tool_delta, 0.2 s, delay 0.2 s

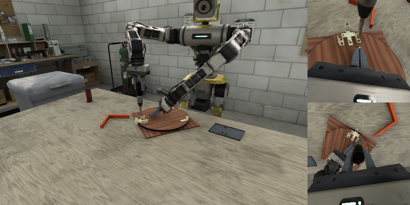R -85 281 918, 0 100 3, -88 -1 47, 31. L -27 447 924, -76 65 4, 6 0 100, 2. Base. Camera 481, -1 37 93, 100 4 0

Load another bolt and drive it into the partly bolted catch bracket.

R502498489501503500469 L491501505500498500498 B500500500
